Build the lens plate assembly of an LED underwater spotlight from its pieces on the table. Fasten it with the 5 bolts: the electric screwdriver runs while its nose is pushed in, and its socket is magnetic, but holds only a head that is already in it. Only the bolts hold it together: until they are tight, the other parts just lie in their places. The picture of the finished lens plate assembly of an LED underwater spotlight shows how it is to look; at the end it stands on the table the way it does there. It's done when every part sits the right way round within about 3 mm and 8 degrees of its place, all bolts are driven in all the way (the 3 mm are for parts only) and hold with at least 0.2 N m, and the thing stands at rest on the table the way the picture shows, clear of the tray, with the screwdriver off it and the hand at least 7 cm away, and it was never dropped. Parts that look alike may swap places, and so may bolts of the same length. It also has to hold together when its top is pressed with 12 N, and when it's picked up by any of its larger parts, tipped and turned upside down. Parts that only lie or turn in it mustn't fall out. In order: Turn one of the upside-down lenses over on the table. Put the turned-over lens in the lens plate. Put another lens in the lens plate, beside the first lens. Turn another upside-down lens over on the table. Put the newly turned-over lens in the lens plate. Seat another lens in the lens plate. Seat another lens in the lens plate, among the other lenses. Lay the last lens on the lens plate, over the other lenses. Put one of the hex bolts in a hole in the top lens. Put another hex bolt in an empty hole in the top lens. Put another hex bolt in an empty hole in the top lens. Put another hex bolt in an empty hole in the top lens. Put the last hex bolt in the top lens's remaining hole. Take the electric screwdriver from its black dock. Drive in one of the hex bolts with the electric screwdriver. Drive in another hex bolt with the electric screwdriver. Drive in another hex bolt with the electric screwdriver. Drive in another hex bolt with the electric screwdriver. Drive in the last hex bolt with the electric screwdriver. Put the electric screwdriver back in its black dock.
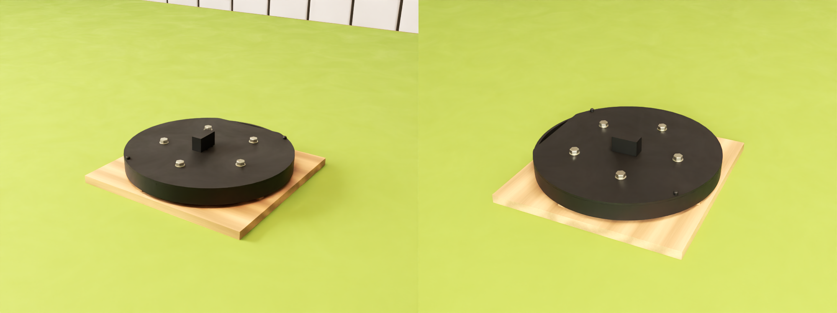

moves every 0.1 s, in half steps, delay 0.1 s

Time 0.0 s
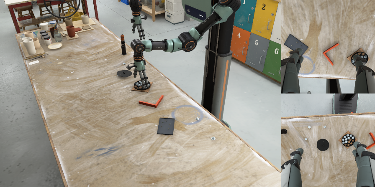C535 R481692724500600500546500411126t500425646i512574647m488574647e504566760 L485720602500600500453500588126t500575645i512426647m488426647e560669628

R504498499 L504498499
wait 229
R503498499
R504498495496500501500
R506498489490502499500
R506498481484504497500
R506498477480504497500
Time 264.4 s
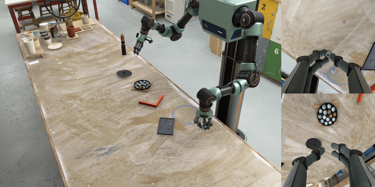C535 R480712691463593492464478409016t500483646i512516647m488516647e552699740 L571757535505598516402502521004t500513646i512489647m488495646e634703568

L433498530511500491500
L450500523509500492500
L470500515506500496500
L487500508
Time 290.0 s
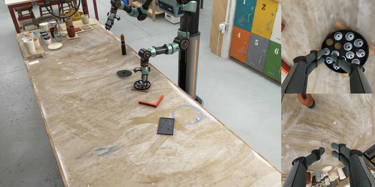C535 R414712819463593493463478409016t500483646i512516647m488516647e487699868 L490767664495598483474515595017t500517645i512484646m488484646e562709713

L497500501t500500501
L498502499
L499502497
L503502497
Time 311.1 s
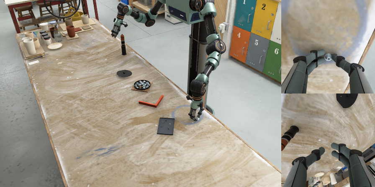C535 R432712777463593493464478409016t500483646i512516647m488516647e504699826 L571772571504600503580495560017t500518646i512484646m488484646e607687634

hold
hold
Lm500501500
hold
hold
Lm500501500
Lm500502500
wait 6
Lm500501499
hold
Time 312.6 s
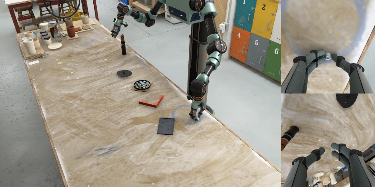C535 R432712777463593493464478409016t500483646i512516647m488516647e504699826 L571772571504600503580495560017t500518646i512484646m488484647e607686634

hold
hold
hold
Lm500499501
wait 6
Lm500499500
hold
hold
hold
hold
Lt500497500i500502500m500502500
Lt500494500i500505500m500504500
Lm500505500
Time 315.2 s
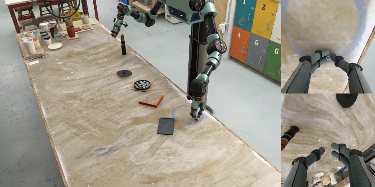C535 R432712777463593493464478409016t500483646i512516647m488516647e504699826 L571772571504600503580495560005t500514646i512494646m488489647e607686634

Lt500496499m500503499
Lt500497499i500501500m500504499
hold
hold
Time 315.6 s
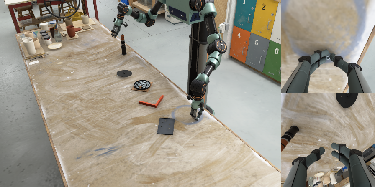C535 R432712777463593493464478409016t500483646i512516647m488516647e504699826 L571772571504600503579495560005t500512645i512494646m488488647e607686634

hold
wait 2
L502498501
L501494503
L501486503
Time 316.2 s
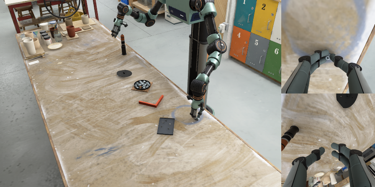C535 R432712777463593493464478409016t500483646i512516647m488516647e504699826 L571772571504600503579495560004t500512645i512494646m488488647e607686634

L501474503
L501462503501500503500
L496452507503500505500
L487446513506500508500
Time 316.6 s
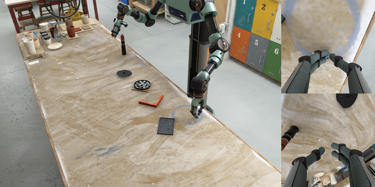C535 R432712777463593493464478409016t500483646i512516647m488516647e504699826 L571766571503600503579495561004t500512645i512494646m488488647e611685634

L470450526506500508500
L453460539508500509500
L436476554507500511500
L425488566507500511500
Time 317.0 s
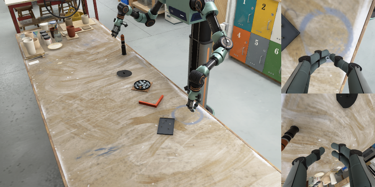C535 R432712777463593493464478409016t500483646i512516647m488516647e504699826 L564758577498600508580497560004t500512645i512494646m488488647e616681632

L419496572505500510500
L417496572505500510500
L419496572507500511500
L420500575507500511500
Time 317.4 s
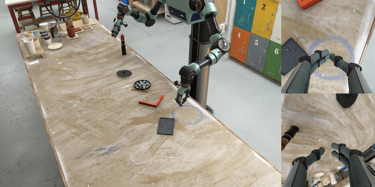C535 R432712777463593493464478409016t500483646i512516647m488516647e504699826 L547757592490599511580501560004t500512645i512494646m488488647e613686636

L422500571505500510500
L418500570505500510500
L419498568505500510500
L417500572508500509500
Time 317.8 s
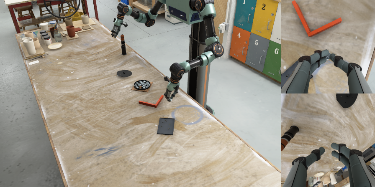C535 R432712777463593493464478409016t500483646i512516647m488516647e504699826 L530757606483597515580504560004t500512645i512494646m488489647e606695642

L418500570506500508500
L414498568505500510500
L425496561505500510500
L437496555506500508500
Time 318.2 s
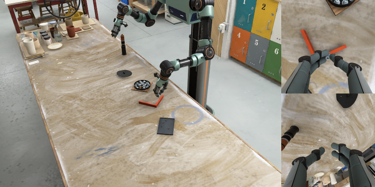C535 R432712777463593493464478409016t500483646i512516647m488516647e504699826 L512757620477595519579507561004t500512645i512494646m488489647e594702651

L455496542
L472498529501500504500
L487498515
hold
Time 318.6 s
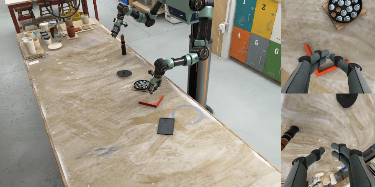C535 R432712777463593493464478409016t500483646i512516647m488516647e504699826 L503757628474594521579508561004t500512645i512494646m488489647e587704657

hold
hold
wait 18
B500498500
B500490500
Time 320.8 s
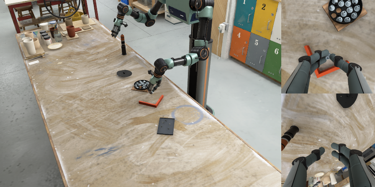C535 R432712777463593493464478409016t500483646i512516647m488516647e504699826 L503757628474594521579508561004t500512645i512494646m488489647e586705658

B500476500
B500460500
B499448500
B499440499
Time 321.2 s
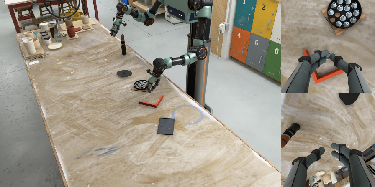C535 R429711783463593493464479409016t500483646i512516647m488516647e500699834 L499758635473594522579508561004t500512645i512494646m488489647e582705665

B499438499
L502498501 B500441500
B500447500
B500459500
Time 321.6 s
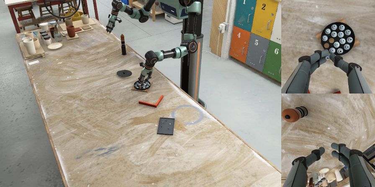C535 R417712808463593492464478409016t500483646i512516647m488516647e489699856 L487757659474594521579508561004t500512645i512494646m488489647e571705688

B500473500
hold
hold
hold
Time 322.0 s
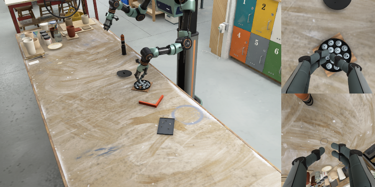C535 R410713820464593492464478409016t500483646i512516647m488516647e483700867 L481757670474594521579509561004t500512645i512494646m488489647e565705699

hold
hold
hold
hold
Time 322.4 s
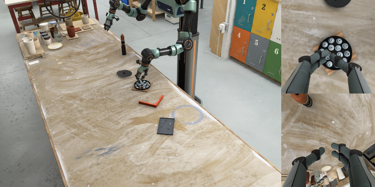C535 R411712817463593493464479409016t500483646i512516647m488516647e484699867 L482757668474594521579508561004t500512645i512494646m488489647e566705698

hold
hold
hold
hold
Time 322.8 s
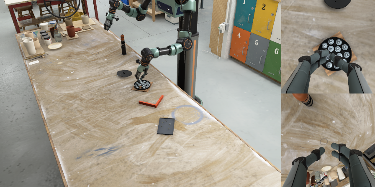C535 R411712818463593493464478409016t500483646i512516647m488516647e484699867 L482757669474594521579508561004t500512645i512494646m488489647e566705699

hold
hold
hold
hold
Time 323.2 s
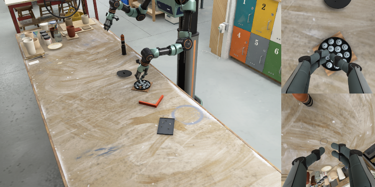C535 R411712818463593493464478409016t500483646i512516647m488516647e483699867 L482757669474594521579508561004t500512645i512494646m488489647e566705699

L503502499
L503506499
L503512497
L503518497
L503520497
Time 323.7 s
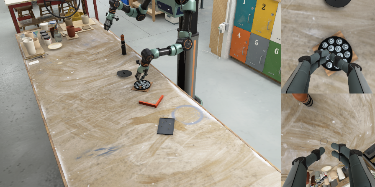C535 R411712818463593493464478409016t500483646i512516647m488516647e483699867 L482759669474594521579509561004t500512645i512494646m488489647e565705699

L503520499
L503514499
L502508501
L502504501
